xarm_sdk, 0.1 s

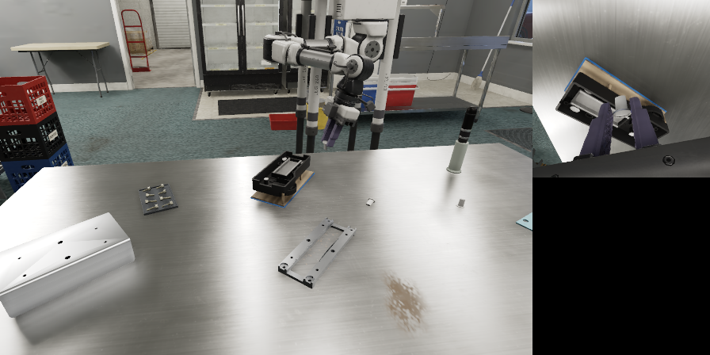R 613 -235 155, -4 -29 -96, 96 26 -12, 22. Base. Camera 1506 -524 520, -88 10 -47, 11 99 -1
arm.set_servo_cartesian([612.8, -235.5, 154.9, -172.7, 15.3, 107.3])
arm.set_gripper_position(169)
base.move(0.0, 0.0, 0.0)

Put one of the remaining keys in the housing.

arm.set_servo_cartesian([584.8, -283.5, 147.8, -173.9, 18.4, 88.4])
arm.set_gripper_position(151)
